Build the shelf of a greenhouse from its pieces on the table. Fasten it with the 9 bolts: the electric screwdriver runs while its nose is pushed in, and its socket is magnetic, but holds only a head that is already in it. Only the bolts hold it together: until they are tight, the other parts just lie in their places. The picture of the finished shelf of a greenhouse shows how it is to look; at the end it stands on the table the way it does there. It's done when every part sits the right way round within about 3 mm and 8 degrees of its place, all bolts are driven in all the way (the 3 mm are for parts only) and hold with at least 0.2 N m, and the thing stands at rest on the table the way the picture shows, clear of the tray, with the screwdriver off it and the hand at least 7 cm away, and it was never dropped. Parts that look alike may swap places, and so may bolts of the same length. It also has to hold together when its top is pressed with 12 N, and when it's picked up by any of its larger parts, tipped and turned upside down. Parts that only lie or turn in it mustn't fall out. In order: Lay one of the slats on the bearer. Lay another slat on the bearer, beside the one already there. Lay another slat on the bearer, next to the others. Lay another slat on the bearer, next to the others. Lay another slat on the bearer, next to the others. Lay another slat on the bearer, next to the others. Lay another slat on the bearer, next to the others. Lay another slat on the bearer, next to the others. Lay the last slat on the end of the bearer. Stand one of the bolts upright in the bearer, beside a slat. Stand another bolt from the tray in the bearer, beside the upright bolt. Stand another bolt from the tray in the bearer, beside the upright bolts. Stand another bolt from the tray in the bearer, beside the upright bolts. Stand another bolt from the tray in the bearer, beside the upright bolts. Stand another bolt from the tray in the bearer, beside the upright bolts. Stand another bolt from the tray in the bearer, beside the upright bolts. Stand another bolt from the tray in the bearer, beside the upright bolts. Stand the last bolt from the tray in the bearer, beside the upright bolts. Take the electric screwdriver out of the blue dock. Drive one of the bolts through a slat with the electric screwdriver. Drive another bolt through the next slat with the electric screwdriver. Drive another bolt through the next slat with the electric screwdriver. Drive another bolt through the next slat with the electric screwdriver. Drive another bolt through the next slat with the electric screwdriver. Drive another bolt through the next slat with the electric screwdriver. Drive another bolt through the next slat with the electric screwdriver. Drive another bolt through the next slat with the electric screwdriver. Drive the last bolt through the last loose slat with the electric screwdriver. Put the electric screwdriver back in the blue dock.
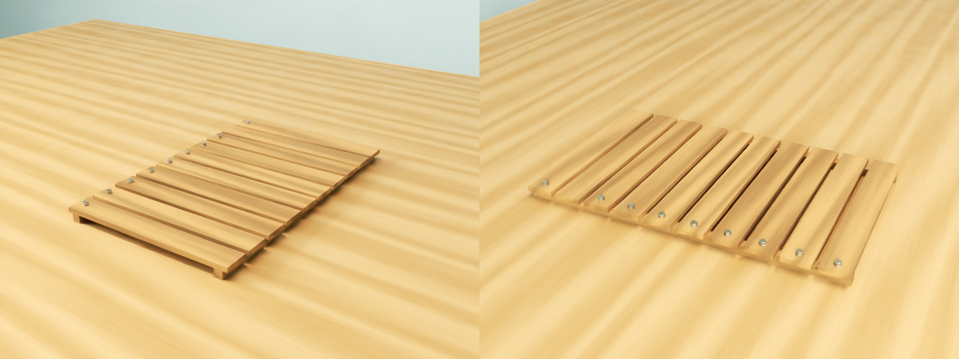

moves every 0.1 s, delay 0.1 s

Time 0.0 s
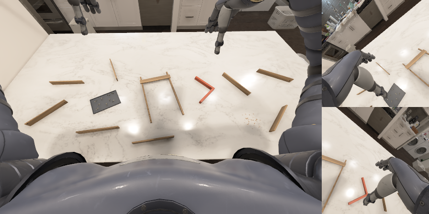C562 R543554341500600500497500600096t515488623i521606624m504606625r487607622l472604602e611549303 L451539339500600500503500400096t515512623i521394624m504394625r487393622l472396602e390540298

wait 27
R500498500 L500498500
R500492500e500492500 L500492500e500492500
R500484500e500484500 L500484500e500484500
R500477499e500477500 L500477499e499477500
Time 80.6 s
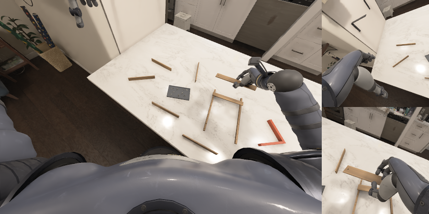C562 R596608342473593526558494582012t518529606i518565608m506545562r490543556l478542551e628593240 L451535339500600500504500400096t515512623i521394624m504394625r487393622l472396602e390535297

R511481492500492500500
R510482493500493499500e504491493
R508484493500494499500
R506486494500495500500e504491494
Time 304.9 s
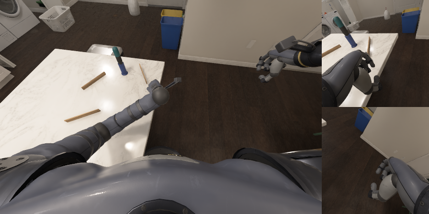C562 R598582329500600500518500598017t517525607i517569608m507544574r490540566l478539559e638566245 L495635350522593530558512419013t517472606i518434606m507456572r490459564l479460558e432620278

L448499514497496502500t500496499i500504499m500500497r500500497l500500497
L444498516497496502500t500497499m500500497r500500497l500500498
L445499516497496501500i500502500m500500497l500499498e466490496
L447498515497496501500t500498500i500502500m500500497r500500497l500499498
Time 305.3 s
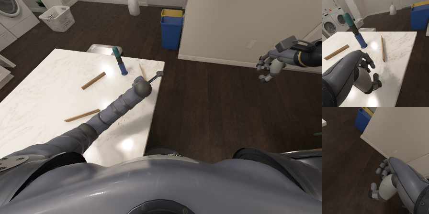C562 R598582329500600500518500598017t517525607i517569608m507544574r490540566l478539559e638566245 L475635355518595527562510422006t517468605i518438606m507456569r490460561l479460555e421618278

L447498514497496502500t500503502i499498502m499500506r500500502l500500502
L447500514497496502500m499500506e472488495
L447501514497496501500m500500502r500500503
L447499514497496501500m500500502r500500502l500500502
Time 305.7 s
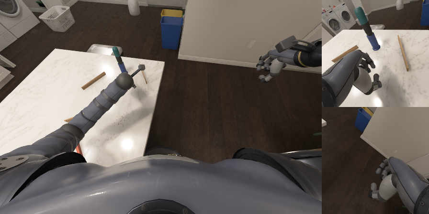C562 R598582329500600500518500598017t517525607i517569608m507544574r490540566l478539559e638566245 L449635362515596523567507426009t517470606i518436608m506456572r490460563l479460557e405612275

L448500513497496501500r500500502
L450501513497496501500r500500502l500500502e479486497
L451501514497496501500r500500502l500501502
L450499515497496501500
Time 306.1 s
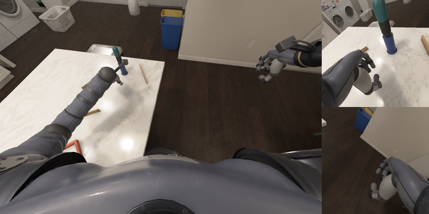C562 R598582329500600500518500598017t517525607i517569608m507544574r490540566l478539559e638566245 L427635368513597519571505430009t517470606i518435608m506457574r490460565l479460559e396606273

L449499513497496501500
L449498512497496501500
L447499512497496501500e486485502
L446499514497496501500
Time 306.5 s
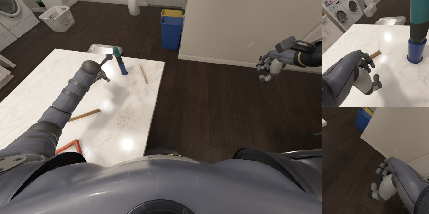C562 R598582329500600500518500598017t517525607i517569608m507544574r490540566l478539559e638566245 L408635372511598515574502433009t517470606i518435608m506457574r490460566l479461560e392602273

L448501513497496501500
L454502512498497501500
L465505509498497501500
L475508506
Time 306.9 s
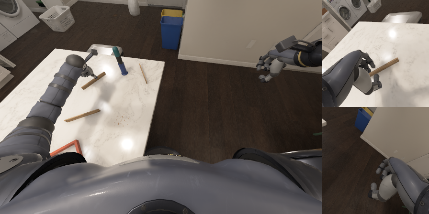C562 R598582329500600500518500598017t517525607i517569608m507544574r490540566l478539559e638566245 L387636377509599512577500437009t517470606i518435608m506457574r490460566l479461560e389597276

L487509503
L494507501
L499504500
hold
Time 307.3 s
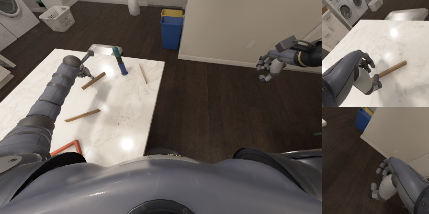C562 R598582329500600500518500598017t517525607i517569608m507544574r490540566l478539559e638566245 L382639379509599511578500438009t517470606i518435608m506457574r490460566l479461560e389596277

hold
L500500500
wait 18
L500501500
L500507499
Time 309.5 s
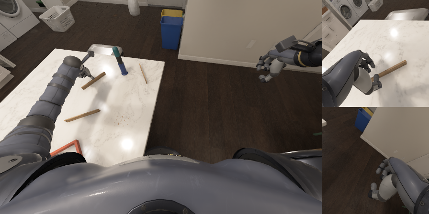C562 R598582329500600500518500598017t517525607i517569608m507544574r490540566l478539559e638566245 L382639379509599511578500438009t517470606i518435608m506457574r490460566l479461560e389596277

L500514499
L500519499
L500519500
L500517500
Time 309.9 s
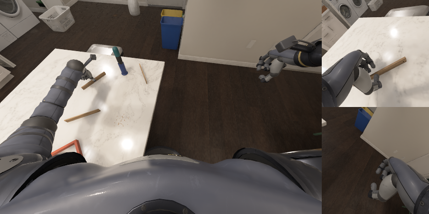C562 R598582329500600500518500598017t517525607i517569608m507544574r490540566l478539559e638566245 L382645378509599511578500438009t517470606i518435608m506457574r490460566l479461560e390598276

L500512500
L498507501t500497499i500503499m500500499r500500499l500500499
L496502502t500496499m500500497r500500497l501500497
L495500502t501495498i501504498m500500497
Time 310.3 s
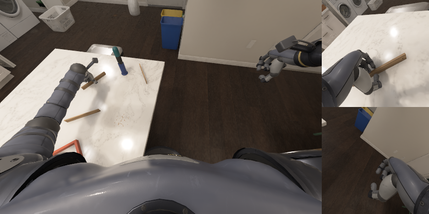C562 R598582329500600500518500598017t517525607i517569608m507544574r490540566l478539559e638566245 L381649379509599511578500438006t518468606i518437607m506457572r490460565l479461558e392599277

L495499502i500503499m500500497r500500497l501499497
L496499503t500498499i500503499m500500497r500500497l501500497
L497500502t500499500l500500498
L498501501501500499500t500501501i500500501m500500501r500500501l501500500
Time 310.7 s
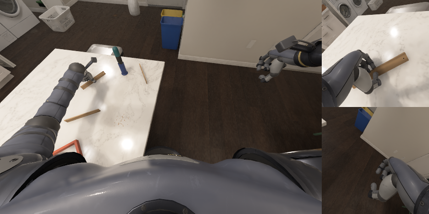C562 R598582329500600500518500598017t517525607i517569608m507544574r490540566l478539559e638566245 L380649380509599511578500438001t518465604i518440606m506457569r490460561l480461555e392599277

L498502501503500497500t499506503i499495501m500500502r500500503l500500503
L497503501505500495500t499507501i499492501m500499504r500500504e495500493
L497504500507500494500t499506501i499495501r500499503
L498504500509500494500t499508501i499493500m500500502r500500502l500500502
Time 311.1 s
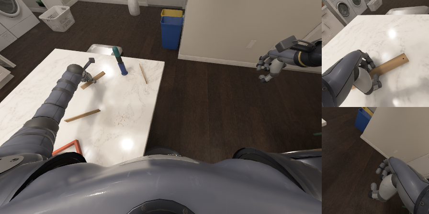C562 R598582329500600500518500598017t517525607i517569608m507544574r490540566l478539559e638566245 L379650380514598516578499438010t517471606i517434607m506456572r490460564l479461557e391599276

L499506500509500493500t500505500m500500502
L499506500507500494500t500505500i500495500
L499505499505500496500
L500503499503500497500i500499500
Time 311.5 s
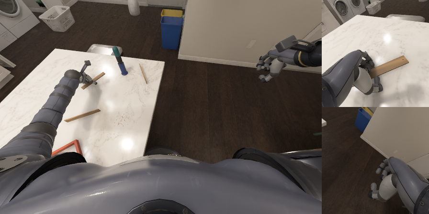C562 R598582329500600500518500598017t517525607i517569608m507544574r490540566l478539559e638566245 L379652381523593528578500438020t517477606i517428607m506456574r490460566l479461559e389601271

L500503500501500499500t499502500i499499500
L500503500t499502501
Lt499502501i499499501
hold
Lt499502501
Li499498501
Lt500498501i500503501
Lt500496500i500505500
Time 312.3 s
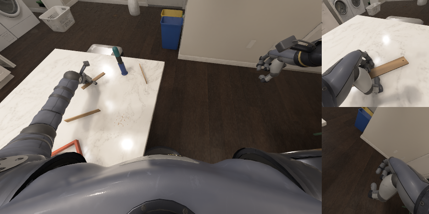C562 R598582329500600500518500598017t517525607i517569608m507544574r490540566l478539559e638566245 L379652381524593529578500438021t517478606i517428607m506456574r490460566l479461559e389601270

Lt501492500i501509500
Lt501490500i501505500
Lt500492500i500505500
Lt499501500i500501499
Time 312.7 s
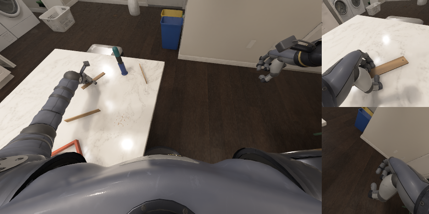C562 R598582329500600500518499598017t517525607i517569608m507544574r490540566l478539559e638566245 L379652381524593529578500438012t518472607i518435608m506456574r490460566l479461559e389601270

Lt499502499i501504498m500500498r500500499l500500499
Lt499500498i501506497m500500497r500500497l500500497
Li501505498m500500497
Lt500496499i501506499m500500497r500500497l500500497
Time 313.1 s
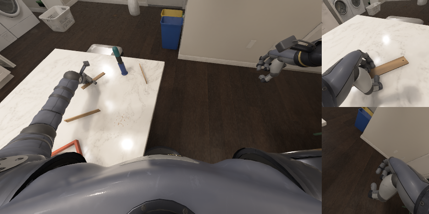C562 R598582329500600500518500598017t517525607i517569608m507544574r490540566l478539559e638566245 L379652381524593529578500438012t518473606i518436607m506456571r490460563l479461557e389601270

Lm500500497r500500497l500500498
Lm500500497l500499498
L501502500m500500497r500500497l500499498
L501500500m500500497l500499498
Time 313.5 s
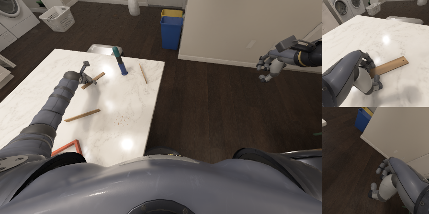C562 R598582329500600500518499598017t517525607i517569608m507544574r490540566l478539559e638566245 L379652381524593529578500438012t518472606i518436608m506456568r490460560l479460554e389601270

L501495500m500500497r500499497l500499498
L501487500m500500497l500499498
L500476499t499497498i501507497
L500468499m500499498r500499499l500499499
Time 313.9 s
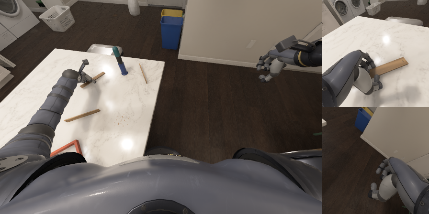C562 R598582329500600500518500598017t517525607i517569608m507544574r490540566l478539559e638566245 L379648381523593529578500438012t518472607i518436608m506456564r490459557l479459552e388601270

L500470500
L500479501r499499499
L500490500r499499499
L500496500
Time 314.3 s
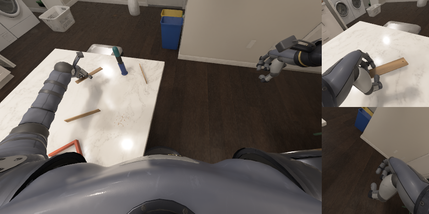C562 R598582329500600500518500598017t517525607i517569608m507544574r490540566l478539559e638566245 L379638381523593529578500438012t518472607i518436608m506455563r490458556l479458551e386598270

hold
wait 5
Lt500497498
hold
B498500501
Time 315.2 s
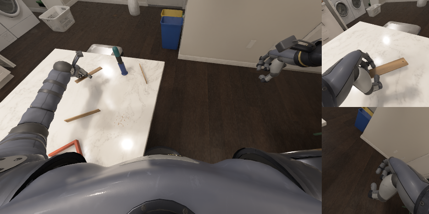C562 R598582329500600500518500598017t517525607i517569608m507544574r490540566l478539559e638566245 L379637381523593529578500438012t518472607i518436608m506455563r490457556l479458551e385597270

R499500500 L499500499 B491500502
R498499501 L497499497500499500500 B481500505
R497498500500499500500 L495498494 B470500508
R496498500 L493497492501499500500 B460500510
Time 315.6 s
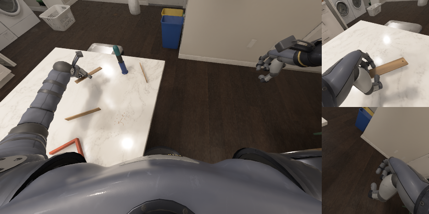C563 R598583329500600500518500598017t517525607i517569608m507544574r490540566l478539559e638565244 L379638380523593528578499438012t518472607i518436608m506455563r490457556l479458551e385597268

R495499501501499500500 L493498493501499500500e494496494 B451499512
R495499502501499500500 L494499494 B444499515
R496499502 L494499494500499500500 B439499516
R497499501500499500500 L497499496 B434499515
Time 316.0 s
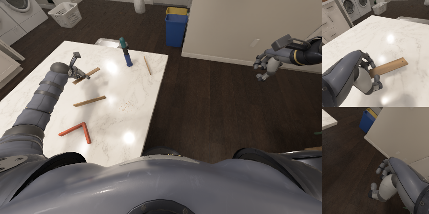C562 R596582331500600500516500599017t517525607i517569608m507544574r490540566l478539559e639561246 L376637378523593529579500439012t518472607i518436608m506455563r490457556l479458551e383596267

L498499497500499500500 B431499516
R499499500 L498499498 B431499517
L498499498 B432499517
B435499516
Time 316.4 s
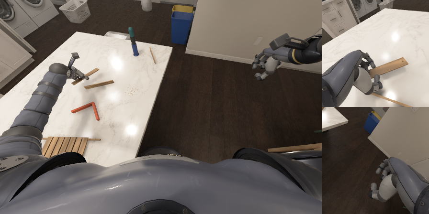C562 R595582332500600500515500599017t517525607i517569608m507544574r490540566l478539559e639558247 L375637377523593530580500440012t518472607i518436608m506455563r490457556l479458551e383596267

L501501501 B439499515
R502501500 L503500502 B446499513
R503501499 L504500504 B453499511
R504501499500501500500 L505501506500501500500 B462500508
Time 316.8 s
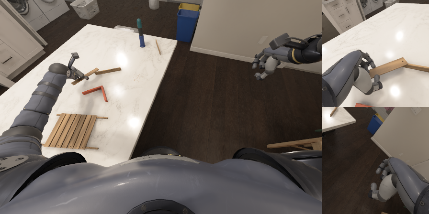C562 R595582332500600500515500599017t517525607i517569608m507544574r490540566l478539559e639559247 L375637377523593530580500440012t518472607i518436608m506455563r489457556l479458551e383596267

R504501499 L506502506 B472500506
R505501498500501500500 L507501506500501500500 B483500504
R504501499 L505501506
R504501500499501500500 L505502506499501500500
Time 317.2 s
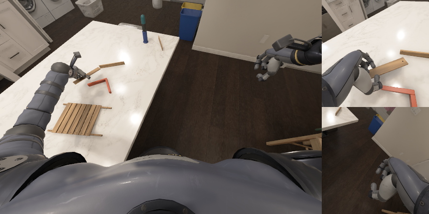C562 R597582331500600501517499599017t517525607i517569608m507544574r490540566l478539559e638564247 L377637379523593530579500439012t518472607i518436608m506455563r489457556l479458551e384596269

R503501500 L505502505
L503500502500501500500
R501499497 L501498500
hold
